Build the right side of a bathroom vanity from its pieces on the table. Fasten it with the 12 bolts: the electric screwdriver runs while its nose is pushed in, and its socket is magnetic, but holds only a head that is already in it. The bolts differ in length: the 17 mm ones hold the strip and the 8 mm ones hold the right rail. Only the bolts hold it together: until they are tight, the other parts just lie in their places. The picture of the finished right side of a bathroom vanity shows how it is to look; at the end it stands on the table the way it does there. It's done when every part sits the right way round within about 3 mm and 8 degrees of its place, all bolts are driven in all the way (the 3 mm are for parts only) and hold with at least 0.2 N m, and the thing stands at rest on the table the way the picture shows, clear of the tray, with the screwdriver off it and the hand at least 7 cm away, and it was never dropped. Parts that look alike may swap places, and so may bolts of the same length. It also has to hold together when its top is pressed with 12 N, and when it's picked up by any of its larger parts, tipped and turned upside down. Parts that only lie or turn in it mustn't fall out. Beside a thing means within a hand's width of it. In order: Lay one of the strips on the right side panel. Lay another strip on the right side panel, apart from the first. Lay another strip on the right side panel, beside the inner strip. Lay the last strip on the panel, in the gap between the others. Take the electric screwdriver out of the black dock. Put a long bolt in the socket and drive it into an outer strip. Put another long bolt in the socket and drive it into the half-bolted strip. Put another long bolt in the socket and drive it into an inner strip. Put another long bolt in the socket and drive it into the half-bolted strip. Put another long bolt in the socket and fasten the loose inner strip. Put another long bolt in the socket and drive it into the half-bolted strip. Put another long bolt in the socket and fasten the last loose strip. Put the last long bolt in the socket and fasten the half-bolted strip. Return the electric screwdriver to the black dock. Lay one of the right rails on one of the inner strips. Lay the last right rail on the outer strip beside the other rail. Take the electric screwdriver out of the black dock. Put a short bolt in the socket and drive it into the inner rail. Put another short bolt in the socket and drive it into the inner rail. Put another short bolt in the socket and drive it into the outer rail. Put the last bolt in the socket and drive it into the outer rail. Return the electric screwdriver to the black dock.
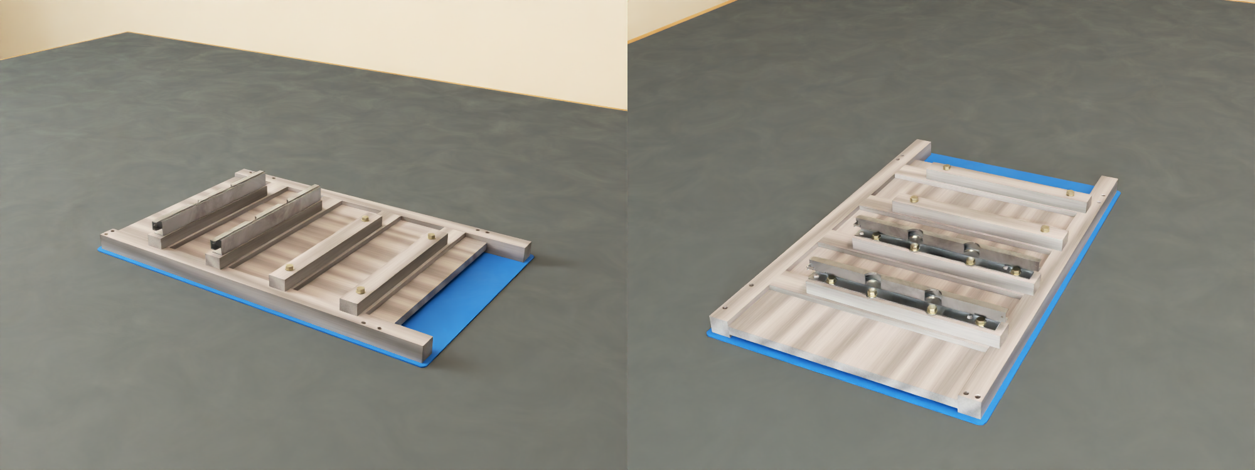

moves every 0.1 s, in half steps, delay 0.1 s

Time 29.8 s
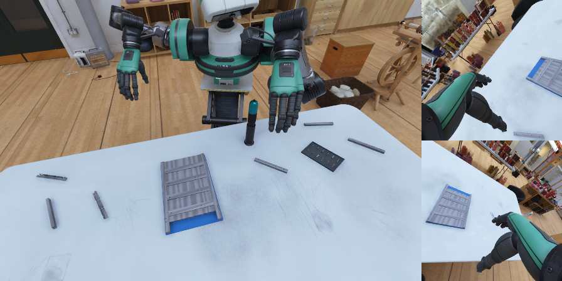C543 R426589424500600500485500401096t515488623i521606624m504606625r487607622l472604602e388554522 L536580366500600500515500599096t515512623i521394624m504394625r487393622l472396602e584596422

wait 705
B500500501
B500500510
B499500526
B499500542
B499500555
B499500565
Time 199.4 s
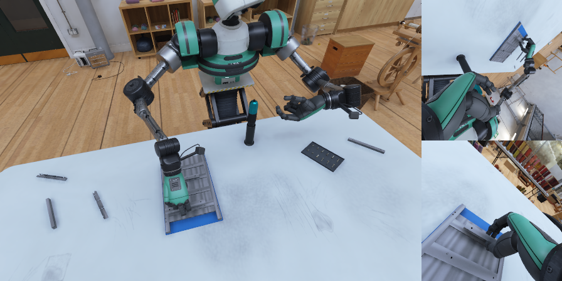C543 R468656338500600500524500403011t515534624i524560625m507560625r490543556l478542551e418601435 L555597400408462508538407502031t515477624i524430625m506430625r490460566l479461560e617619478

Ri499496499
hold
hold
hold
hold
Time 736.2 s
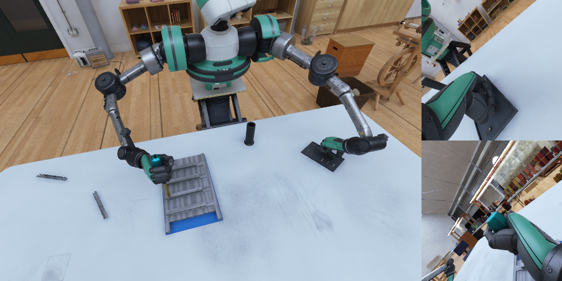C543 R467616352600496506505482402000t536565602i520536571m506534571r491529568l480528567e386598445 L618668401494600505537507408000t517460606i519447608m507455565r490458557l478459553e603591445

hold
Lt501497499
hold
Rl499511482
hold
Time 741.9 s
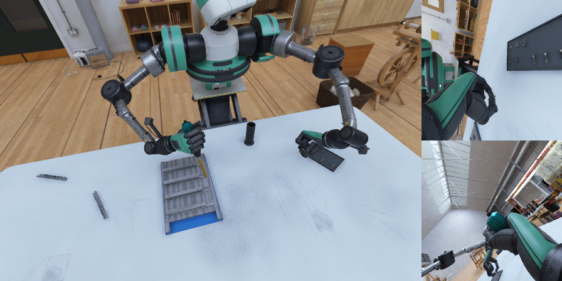C543 R491603382588483543530450419000t537565602i520536571m505534571r491529568l480528567e390606443 L578651390445583495496491400000t518460606i519448608m507456567r490458559l479460554e606583446

R566492573477472487500t497508495 L431490480487522526500
R566492573477472487500 L434490480487522526500
R565490574475474485500 L434490480487520529500
R564488575474474487500 L433488478487520529500
R564488575476474488500 L434490480487520526500
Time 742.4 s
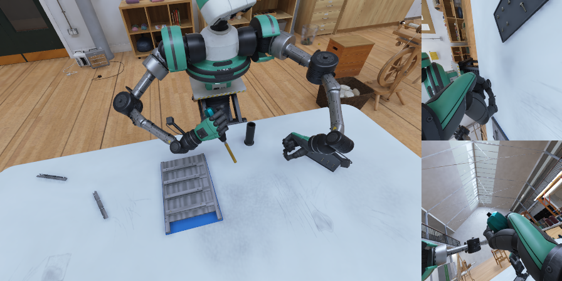C543 R508601402573483566539430440000t536565602i519536571m505534571r491529568l480528567e401616437 L559648384426567498482477404000t518460606i519448608m507456567r490458559l479460554e600586441

R562490574476474488500l499511481 L437490483487520523500
R563502559480478489500 L450486492491514516500
R562514536483484492500 L468480503496506507500
R551522512490490496500 L483484506
R538524494i502509483m500511485 L494492503499500501500
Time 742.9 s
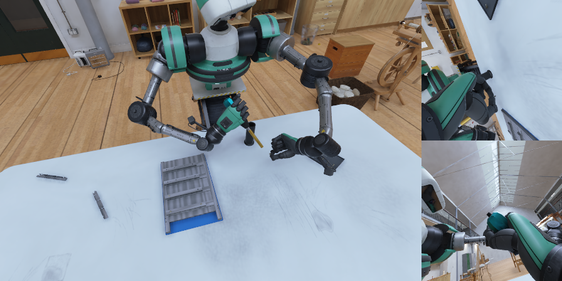C543 R522601416558489581541418459000t536565602i519536571m505534571r491529568l480528567e416624430 L547644382417556503474467409000t518460606i519448608m507456567r490458559l479460554e593588437

R521518489497500500500
hold
hold
hold
hold
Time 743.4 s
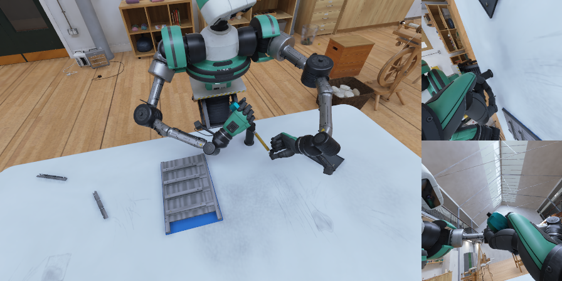C543 R527605415556490582541417462000t536565602i520536571m505534571r491529568l480528567e422626428 L546643382417556503474466409000t518460606i519448608m507456567r490458559l479460554e594587438

Rl498511481 L501498501
R500498500497500500500 Lt499498499
hold
hold
hold
hold
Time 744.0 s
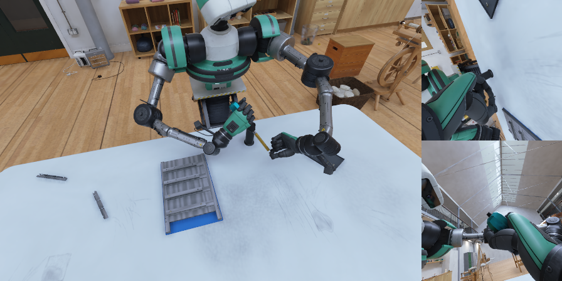C543 R527605415556490582541417462000t536565602i520536571m505534571r491529568l480528567e422626428 L546643382417556503474466409000t518460606i519447608m507456567r490458559l479460554e594587438

hold
hold
Rl499511481
hold
hold
hold
hold
hold
hold
hold
Rt498507495
hold
hold
Rm500510484l498511481
hold
hold
hold
Rt498507496
hold
hold
Ri502509483
hold
Rl499511481
hold
Rt497507496
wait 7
Rl498511481
hold
hold
hold
Rt498507496
Lt501495497i501505497
Lt501494497i501506497m500499498r500500499l500499498
L499498501i501506496r500499498
L500494503501500501500m500500497
L500492503m500500498r500499498l500499498
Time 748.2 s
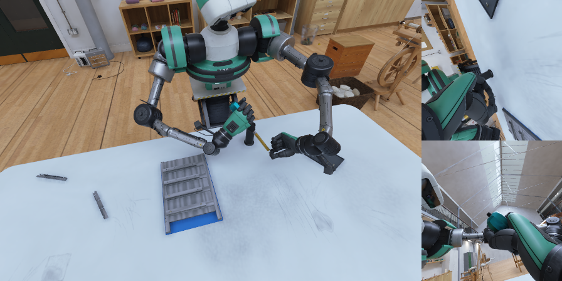C543 R527605415556490582541417462000t537565602i520536571m506534571r491529568l480528567e422626428 L546643382417556503474467409000t518460606i519448608m507455565r490458558l478459553e594587438

L500492503
Rl499511481 L500492503501500501500
L502494504
L500494503
L497494503
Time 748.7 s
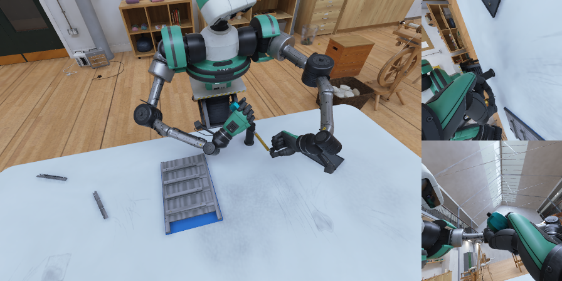C543 R527605415556490582541417462000t537565602i520536571m506534571r491529568l480528567e422626428 L546641383416555504475467409000t518460606i519448608m507455563r490457556l478458551e595587438

L497496503501500499500
L496498502
L496496502
L497498503
Rr498511483 L497498503
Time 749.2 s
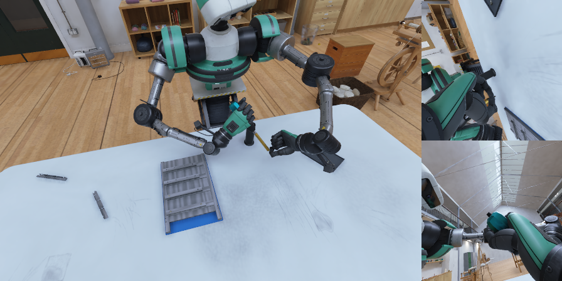C543 R527605415557490582541417462000t537565602i520536571m506534571r491529568l480528567e422626428 L546641383417555504474468409000t518460606i519448608m507455563r490457556l478458551e595586438

Rl498511481 L496498502
L494498500
Rm499511485 L496500502
L497500503496496499500
L499498504491488495500
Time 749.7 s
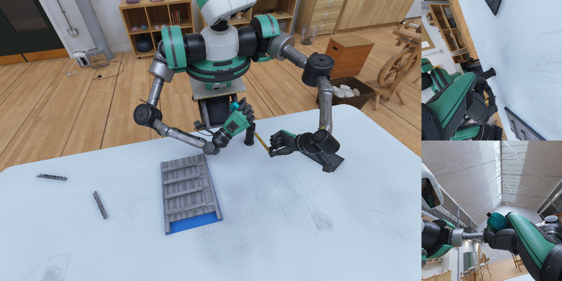C543 R527605415557491582541417462000t537565602i520536571m505534571r491529568l480528567e422626428 L545641383417555504474468409000t518460606i519448608m507455563r490457556l478458551e595587438

L500496503486482492500
L500494503484480491500
Rr499511483 L500496503483478495500e544482535
L500498503480476504500t499494496
L502500504479474511500
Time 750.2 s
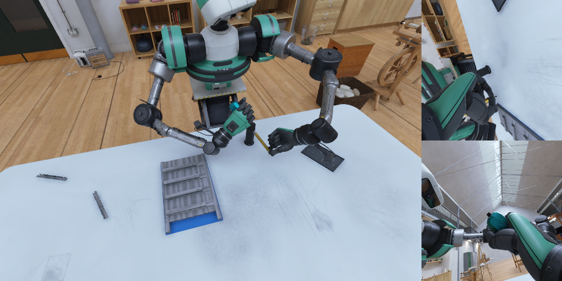C543 R527605415557491582541417462000t537565602i520536571m505534571r491529568l480528567e422626428 L545641383421559485486459410000t518460607i519448608m507455563r490457556l478458551e604584445

L502502507478472512500
Rm500511485 L500500506478472512500
L499500504476472514500
L497500503478472515500
L497500503478474515500
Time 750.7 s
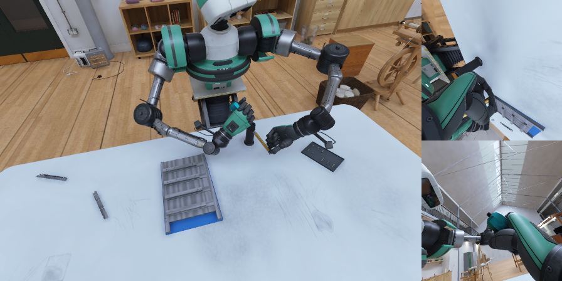C543 R527605415557490582541417462000t537565602i520536571m505534571r491529568l480528567e422625428 L545640382423545455512441420000t518460606i519448608m507455563r490457556l478458551e617585459

L499498501478474512500
Rt497507495l499511481 L500498503478472512500
L500498503478472515500
L499500504478472515500i501506497
Rt497507496 L499502504479472514500
